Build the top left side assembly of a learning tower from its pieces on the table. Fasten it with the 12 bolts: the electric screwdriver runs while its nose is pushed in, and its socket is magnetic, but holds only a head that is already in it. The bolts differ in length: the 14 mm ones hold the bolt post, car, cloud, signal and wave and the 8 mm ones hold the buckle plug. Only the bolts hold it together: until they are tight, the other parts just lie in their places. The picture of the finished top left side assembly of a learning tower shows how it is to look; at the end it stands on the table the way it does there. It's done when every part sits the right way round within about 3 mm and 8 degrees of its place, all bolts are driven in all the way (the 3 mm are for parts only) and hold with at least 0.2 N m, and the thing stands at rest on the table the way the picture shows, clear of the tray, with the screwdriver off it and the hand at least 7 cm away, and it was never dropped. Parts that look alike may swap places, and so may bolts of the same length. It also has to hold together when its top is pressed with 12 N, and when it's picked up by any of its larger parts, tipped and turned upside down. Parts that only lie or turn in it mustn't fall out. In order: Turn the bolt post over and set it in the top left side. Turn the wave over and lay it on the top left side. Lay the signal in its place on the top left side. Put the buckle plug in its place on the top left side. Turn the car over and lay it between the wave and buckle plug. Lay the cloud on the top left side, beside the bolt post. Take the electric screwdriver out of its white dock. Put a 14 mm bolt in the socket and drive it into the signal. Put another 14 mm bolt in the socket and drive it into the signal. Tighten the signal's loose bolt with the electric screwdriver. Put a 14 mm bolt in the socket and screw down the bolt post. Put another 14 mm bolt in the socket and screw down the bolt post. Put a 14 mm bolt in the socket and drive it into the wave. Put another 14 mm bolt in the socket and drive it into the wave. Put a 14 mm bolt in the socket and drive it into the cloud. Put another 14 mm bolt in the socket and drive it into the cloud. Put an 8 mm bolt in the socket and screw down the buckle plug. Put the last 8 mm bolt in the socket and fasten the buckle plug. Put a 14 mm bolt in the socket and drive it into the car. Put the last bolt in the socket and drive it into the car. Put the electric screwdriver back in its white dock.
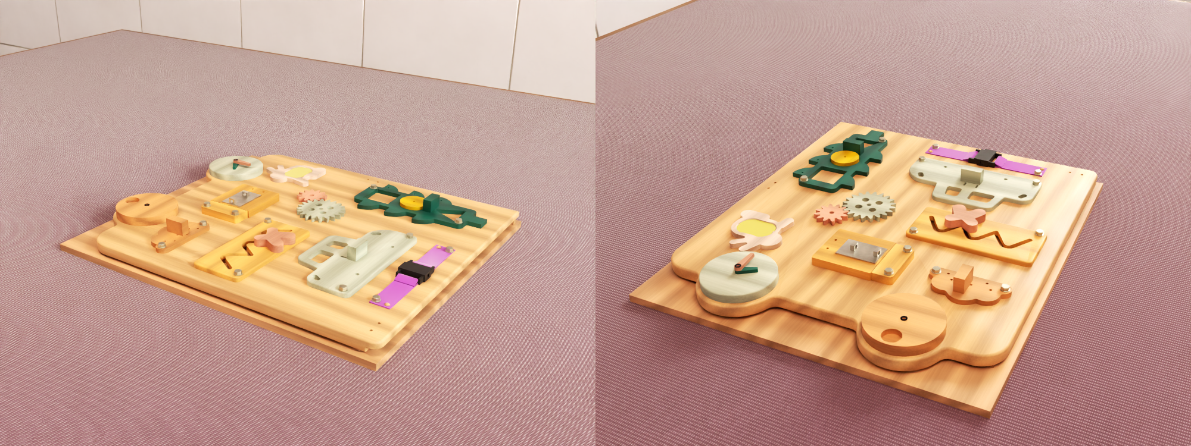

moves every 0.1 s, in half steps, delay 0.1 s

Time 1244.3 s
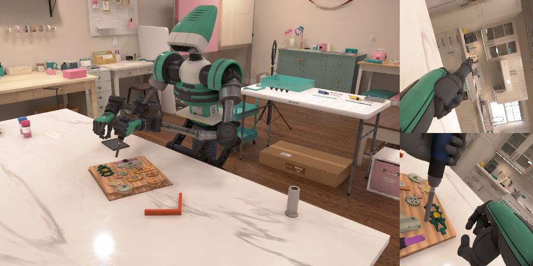C520 R390650634491594466474465410003t518534606i518561608m506544574r490541566l479539559e411645749 L407615608408461496506475597000t565405580i522463572m505464573r489471565l472461571e532639627

L558492478535514539500e552498501
L557492481535514539500e550498502
L553492485535516534500
L547494488533516531500e545492500
L542494490529516526500
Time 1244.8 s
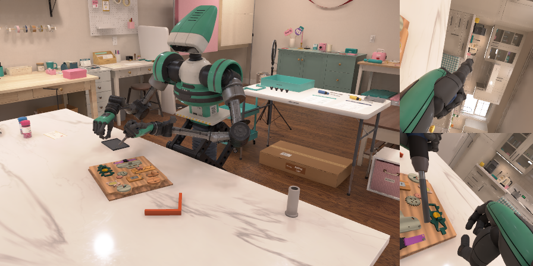C520 R390650634491594466474465410003t518534606i518561608m506544574r490541566l479539559e411645749 L424612602427432489533451580000t565405580i522463572m505464573r489471565l472461571e548638628

L533496495523514520500e534488497
L525496497515510513500
L514496497509506509500
L506498499
hold
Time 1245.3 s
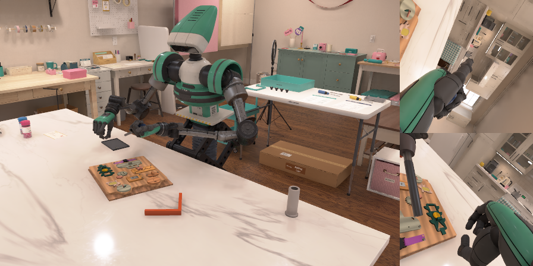C520 R390650633491594466474465410003t518534606i518561608m506544574r490541566l479539559e411645749 L430612601435426486546446571000t565405580i522463572m505464573r489471565l472461571e554636627

hold
L500498500502500499500
hold
hold
R500500504500498500500
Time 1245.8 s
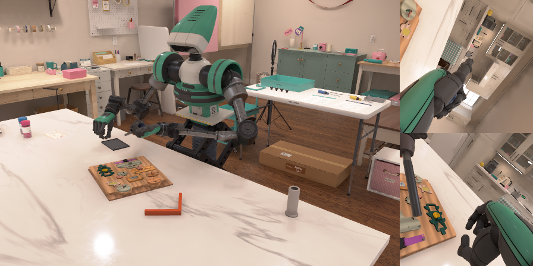C520 R390650634491594466474465410003t518534606i518561608m506544574r490541566l479539559e411645749 L430612601434426485546446570000t565405580i522463572m505464573r489471565l472461571e554636628

R500504513503490501500
R500512527504480500500
R499522543505466502500
R500530558508454503500
R498534568510446502500
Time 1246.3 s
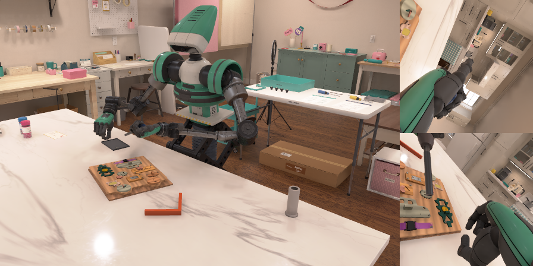C520 R390654641496595469493468405003t518534606i518561608m506544574r490541566l479539559e407642756 L430612601434426485546446570000t565405580i522463572m505464573r489471565l472461571e554636628

R498534572510444502500e476464550
R496532573509444500500
R499534574509442500500 L501498502
R499534574510442502500
R500534572510442502500
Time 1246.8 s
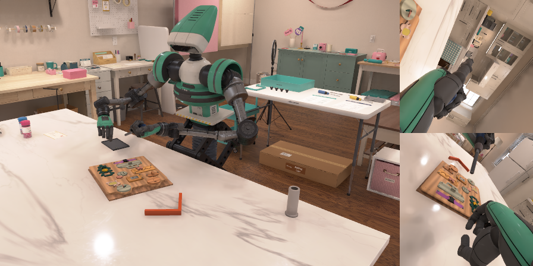C520 R389663660507597478542477412003t518534606i518561608m506544574r490541566l479539559e401633768 L430612601434426485546446570000t565405580i522463572m505464573r489471565l472461571e554636628

R500532567510444502500
R501530560510452502500
R502522544507464501500
R500514527504478500500
R500506513504490498500
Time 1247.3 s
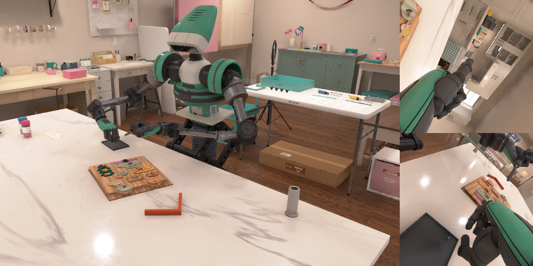C520 R389671676512599488575483436003t518534606i518561608m506544574r490541566l479539559e398630769 L430612601434426485546446570000t565405580i522463572m505464573r489471565l472461571e554636628

R500502504502496499500
hold
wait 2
R503498501
hold
hold
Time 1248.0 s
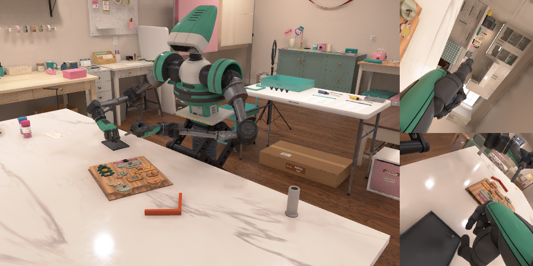C520 R389671677513599490576484438003t518534606i518561608m506544574r490541566l479539559e398630769 L430612601434426485546446570000t565405580i522463572m505464573r489471565l472461571e554636628

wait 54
R502504504
R505508506
R512514510
R515522513
R513524513
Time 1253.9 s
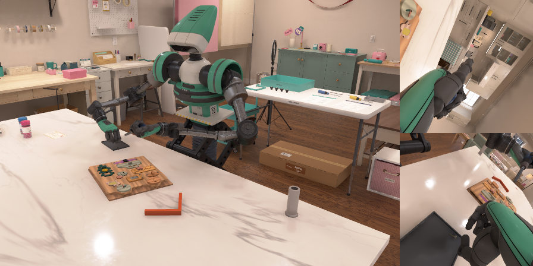C520 R391673678513599490576484438003t518534606i518561608m506544574r490541566l479539559e399631770 L430612601434426485546446570000t565405580i522463572m505464573r489471565l472461571e554636628

R510522511
R505518506
R502514504503498501500
R501510502
R500506500500500500500
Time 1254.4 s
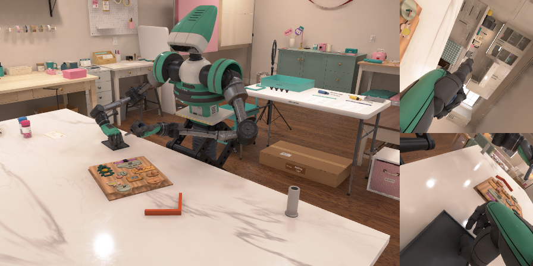C520 R393679680512599490577484438003t518534606i518561608m506544574r490541566l479539559e400631772 L430612601434426485546446570000t565405580i522463572m505464573r489471565l472461571e554636628

hold
hold
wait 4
R500502500
R500506500
R501506502
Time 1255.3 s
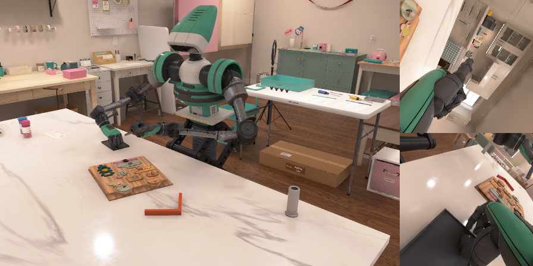C520 R393680680512599490577484438003t518534606i518561608m506544574r490541566l479539559e401632772 L430612601434426485546446570000t565405580i522463572m505464573r489471565l472461571e554636628

R501506502t500505500i501496500
hold
Ri500496501
Ri500497501
R499506503i500497501
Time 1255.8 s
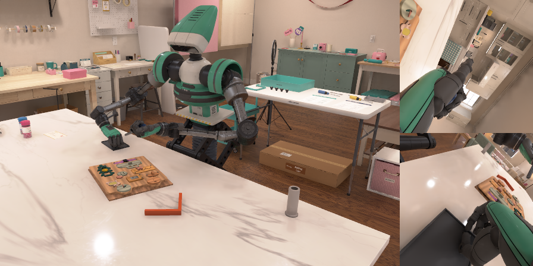C520 R393680680513599490577484438000t518538606i519557607m506544574r490541566l479539559e401632772 L431612601434426485546446570000t565405580i522463572m505464573r489471565l472461571e554636628

Rt500501500i500496501
Rt500503500
Rt499504500i500496501
Rt500500499i500500501
R501500502t500502498i500498499m500500498r500500498l500500499
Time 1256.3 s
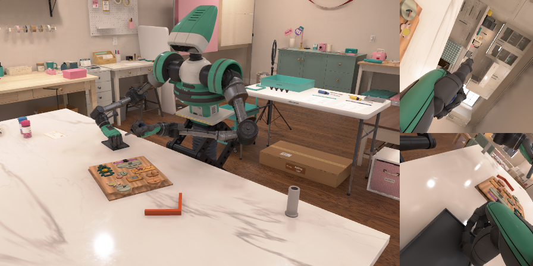C520 R393680680513599490577484438000t518540607i519553607m506544574r490541566l479539559e401632772 L431612601434426485546446570000t565405580i522463572m505464573r489471565l472461571e554636628

Rm500500497r500500497l501500497
R500506500t500504498i500497498m500500497
Rm500500497r500500497l501500497
Ri500498499m500500497r500500497
Rm500500497l500500498e511514495
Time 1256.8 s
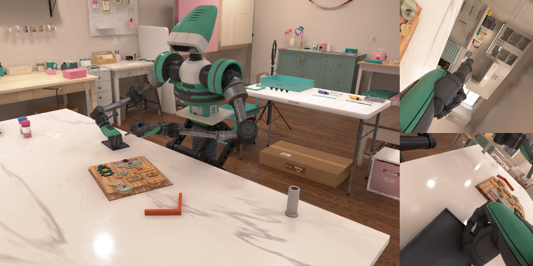C520 R393680680513599490577484438000t518540606i519553607m506544570r490541562l479539556e401632772 L431611602435426485546446570000t565405580i522463572m505464573r489471565l472461571e554636628

Rm500500497r500501498l500501498
Rm500500497r500501498
hold
R502502499r500501499l500501499
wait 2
R503500501
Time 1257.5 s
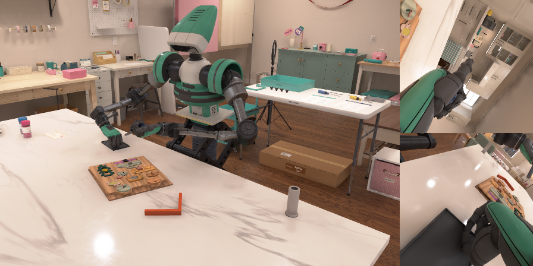C520 R393680680513599490577484438000t518540606i519553607m507544565r490542559l479541553e402634771 L430612601434426485546446570000t565405580i522463572m505464573r489471565l472461571e554636628

R503498501
R500496500
R500494500
R500492500
R500492500
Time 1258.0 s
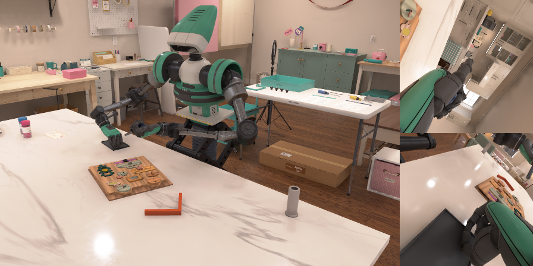C520 R393680680512599490577484438000t517540606i519554607m506544565r490542559l479541553e402633772 L430612601434426485546446570000t565405580i522463572m505464573r489471565l472461571e554636628

hold
hold
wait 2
Rt501502499
Ri501497499
hold
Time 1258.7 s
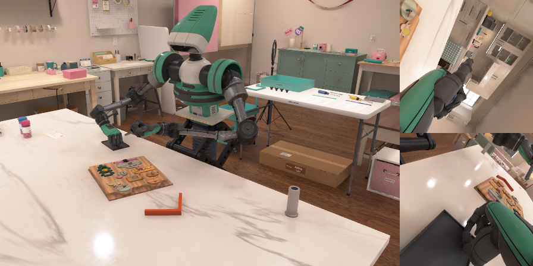C520 R393679680512599490577484438000t518541606i519554607m506544565r490542559l479541553e402633772 L430612601434426485546446570000t565405580i522463572m505464573r489471565l472461571e554636628

hold
hold
Ri500497498
hold
hold
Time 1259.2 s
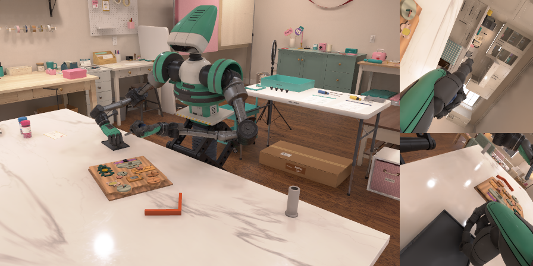C520 R393679680512599490577484438000t518540606i519553608m506544565r490542559l479541553e402633772 L430612601434426485546446570000t565405580i522463572m505464573r489471565l472461571e554636628

hold
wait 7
Rt500503499
hold
hold
hold
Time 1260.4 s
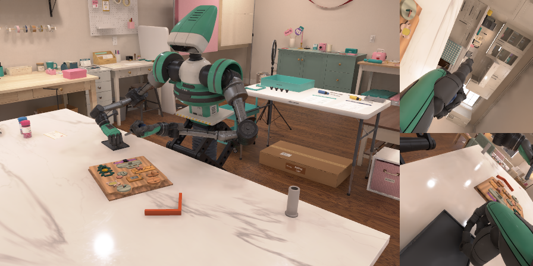C520 R393679680512599490577484438000t518540606i519553608m506544565r490542559l479541553e402633772 L430612601434426485546446570000t565405580i522463572m505464573r489471565l472461571e554636628

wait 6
R499498503
R493494508
R486490516501498502500
R475492526505494506500
R468496534508492512500
R474504529508494512500
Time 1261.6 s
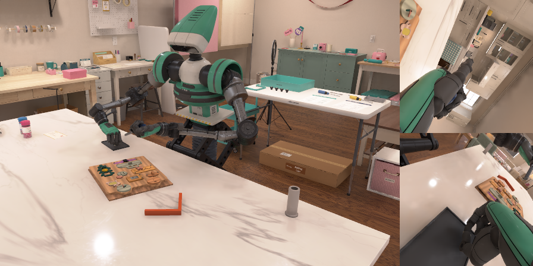C520 R389678683510599492578487439000t518540606i519553608m506544565r490542559l479541553e401631773 L430612601434426485546446570000t565405580i522463572m505464573r489471565l472461571e554636628

R487510518506496508500
R495512507
R497508504501500502500t500502499
R500504500t500501499i500499499
Rt500499500i500501500
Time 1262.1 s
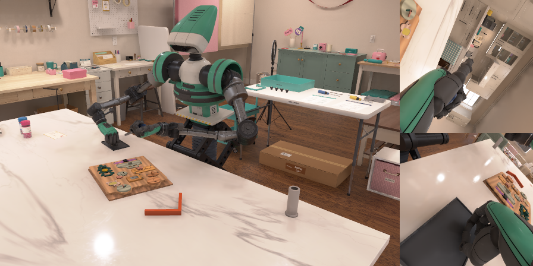C520 R385680688504600497581495441000t518540606i519553608m506544565r490542559l479541553e400630774 L430612601434426485546446570000t565405580i522463572m505464573r489471565l472461571e554636628

hold
Rt500498500i500502500
Rt500496500i500504500m500500502r500500502l500499502
Rm500501504l500500503
Rm500500506l500499503
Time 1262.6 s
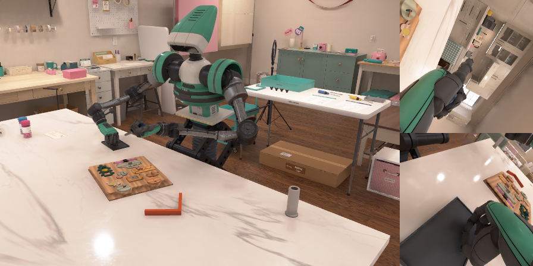C520 R385680688504600497581495441000t518538606i519556608m506544566r490542559l479541553e400630774 L430612601434426485546446570000t565405580i522463572m505464573r489471565l472461571e554636628

Ri499502500m500500506r500500502l500500503
Rt500498500i499502500m500499505
Rm500500502r500500502l500500502
Ri500501500m500500501r499500502
hold
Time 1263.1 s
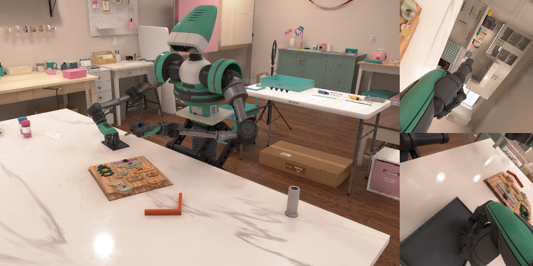C520 R385680688504600497581495441002t518535606i518560608m507544573r490542563l478540558e400630774 L430612601434426485546446570000t565405580i522463572m505464573r489471565l472461571e554636628

R500486500r500500502l500500501
R500470500
R500462500r500499501l501499501
R500462500r500499501
R500474500
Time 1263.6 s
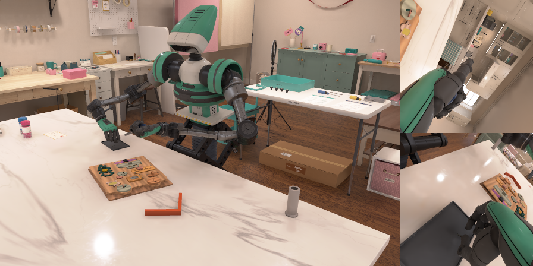C520 R385674688504600497581495441003t518534606i518560608m507544574r490541565l479539559e399628774 L430612601434426485546446570000t565405580i522463572m505464573r489471565l472461571e554636628

Rr500499501
hold
hold
hold
hold
R500498500
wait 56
R500494500500504500500
R501488502500508500500
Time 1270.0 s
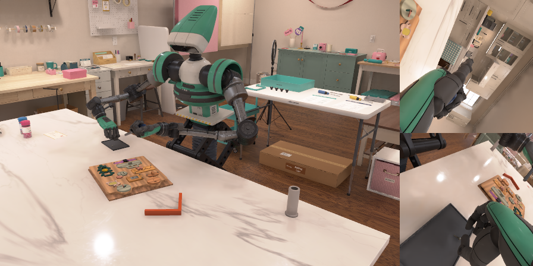C520 R385672688504600497581495441003t518534606i518560608m507544574r490540566l479539559e398627775 L430612601434426485546446570000t565405580i522463572m505464573r489471565l472461571e554636628

R501486502500520500500
R501486502500534500500
R502492504500546500500
R502498504500554500500
R502502504500556500500
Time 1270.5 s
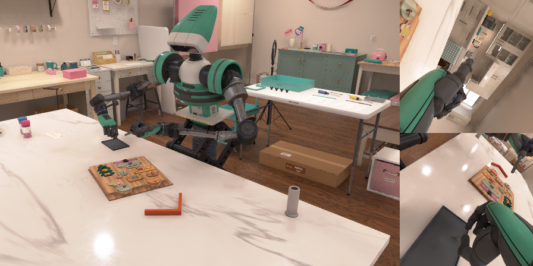C520 R385669688503600496564495423003t518534606i518560608m507544574r490540566l479539559e400625782 L430612601434426485546446570000t565405580i522463572m505464573r489471565l472461571e554636628

R501502502498558501500
R501502502498558501500
R502502504500556500500
R502502504500556500500
R503502501500558500500
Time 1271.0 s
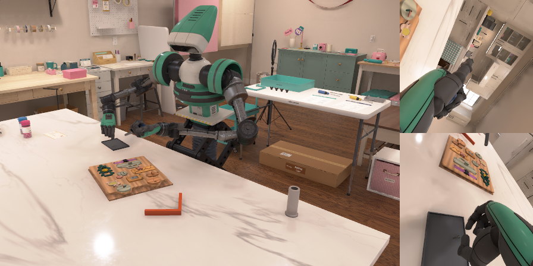C520 R385670689501600495516495401003t518534606i518560608m507544574r490540566l479539559e405621794 L430612601434426485546446570000t565405580i522463572m505464573r489471565l472461571e554636628

R503502501500558500500e538528513
R501502502500558500500
R501502502500558500500
R502502504501558502500
R502502504501558502500
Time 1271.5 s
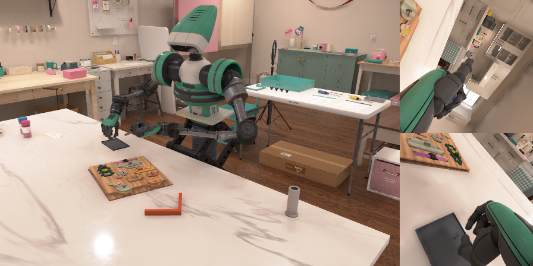C520 R385670689499600494463494407003t518534606i518560608m507544574r490540566l479539559e415628796 L430612601434426485546446570000t565405580i522463572m505464573r489471565l472461571e554636628

R501502502500558500500
R503504501502558499500
R503504501503558501500
R503502501503556501500
R503502501502556499500
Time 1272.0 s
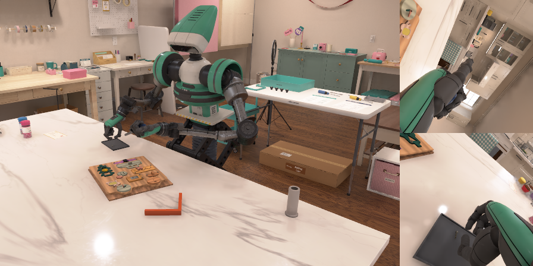C520 R385671690496600496420494440003t518534606i518560608m507544574r490540566l479539559e427642788 L430612601434426485546446570000t565405580i522463572m505464573r489471565l472461571e554636628

R502504499502558499500
R502504499502558499500
R503504501502554499500
R503504501502550499500
R503502501502540499500
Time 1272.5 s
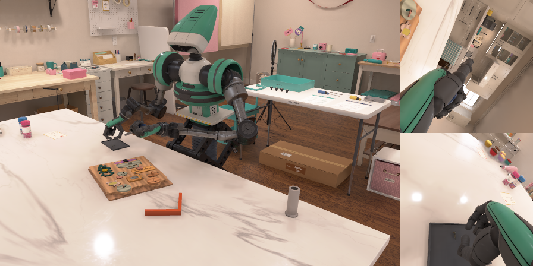C520 R385672690495600498400495493003t518534606i518560608m507544574r490540566l479539559e435653769 L430612601434426485546446570000t565405580i522463572m505464573r489471565l472461571e554636628

R502502499502528499500
R502500499502514499500
hold
hold
hold
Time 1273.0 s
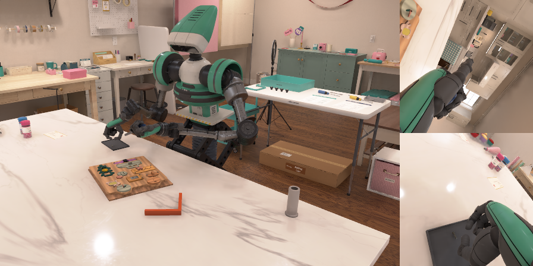C520 R385672690496600500401496511003t518534606i518560608m507544574r490540566l479539559e436655764 L430612601434426485546446570000t565405580i522463572m505464573r489471565l472461571e554636628

R500500500
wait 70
R500504500
R501510497
R500518496501498502500
R499524494
R499524494500498500500
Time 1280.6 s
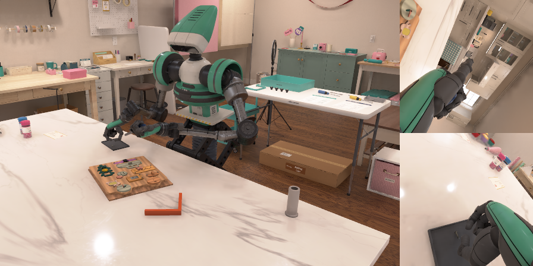C520 R385674690495600500401495510003t518534606i518560608m507544574r490540566l479539559e437655765 L430612601434426485546446570000t565405580i522463572m505464573r489471565l472461571e554636628

R500518496
R501514497
R500512500
R501508502
R501504502
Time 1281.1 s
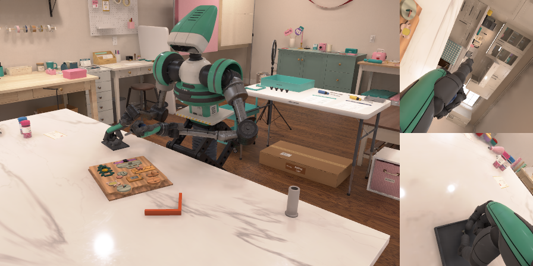C520 R385680689495600500401495509003t518534606i518560608m507544574r490540566l479539559e438655765 L430612601434426485546446570000t565405580i522463572m505464573r489471565l472461571e554636628

hold
hold
R500500500
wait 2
R500500500
R500504500
R501506502
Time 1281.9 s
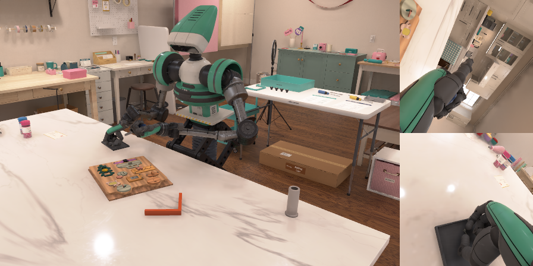C520 R385680689495600500401495509003t518534606i518560608m507544574r490540566l479539559e438655765 L430612601434426485546446570000t565405580i522463572m505464573r489471565l472461571e554636628

R501506502
Rt499504501i500495501
R500506500500500500500
Rt500503501
Ri500495500
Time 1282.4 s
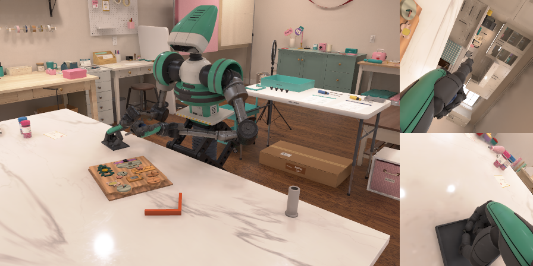C520 R385681689495600500401495509000t517538606i519556608m507544574r490540566l479539559e438655766 L431612601434426485546446570000t565405580i522463572m505464573r489471565l472461571e554636628

Rt500501500
R501506502i500496500
Rt500499500i500499500
Rt501501499i501498499m500500498r500500498l500500498
Rt501502499m500500497r500500497
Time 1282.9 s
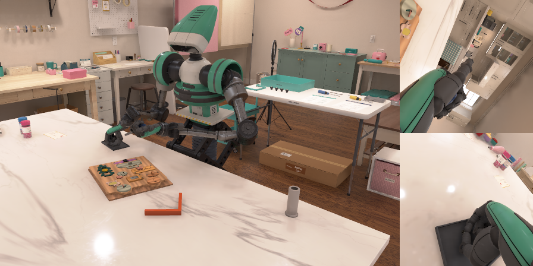C520 R385681689495600500401495509000t517539606i519552607m507544574r490540566l479539559e438655766 L431612601434426485546446570000t565405580i522463572m505464573r489471565l472461571e554636628

Ri500498499m500500497r500500497l501500497
Rm500500497r500500497
Rm500500497r500500497l501500498
Rm500500497r500500497l500500498
Rm500500497e558514473
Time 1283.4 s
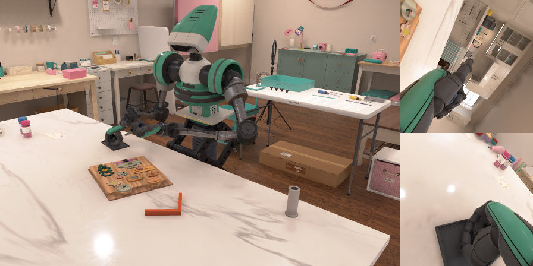C520 R385681689495600500401495509000t518539605i519552607m507544569r490540562l479539556e438655766 L431612601434426485546446570000t565405580i522463572m505464573r489471565l472461571e554636628

Rm500500497r500501498l500501498
R503504501
Rl500501499
R501502502r500501499l500501499
hold
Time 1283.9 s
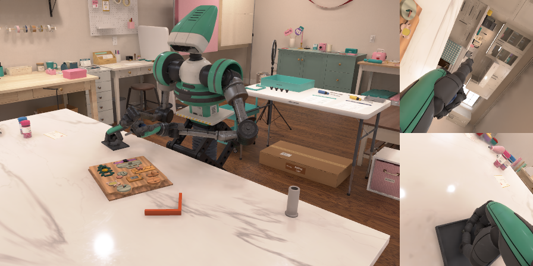C520 R385681689495600500401495509000t518539605i519552607m507544565r490541559l479540553e445657762 L431612601434426485546446570000t565405580i522463572m505464573r489471565l472461571e554636628

R501500502r500501499
R501496502
R500494500
R500486500t500502499
R501478502
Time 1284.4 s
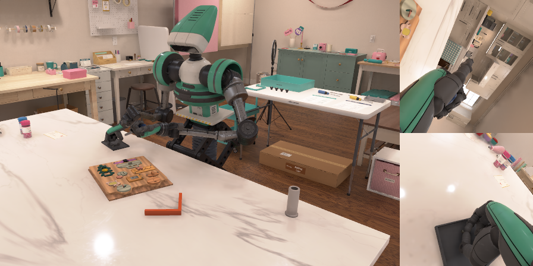C520 R385680689495600500401495509000t518539605i519552607m507544565r490542558l479541553e445657762 L430612601434426485546446570000t565405580i522463572m505464573r489471565l472461571e554636628

R501474502
R500474500
R500480500
R500484500
hold
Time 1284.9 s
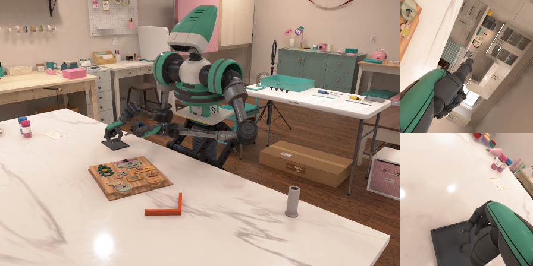C520 R385674689495600500401495509000t518539605i519552607m507544565r490542558l479541553e444657761 L430612601434426485546446570000t565405580i522463572m505464573r489471565l472461571e554636628

hold
hold
hold
Ri501497499
hold
hold
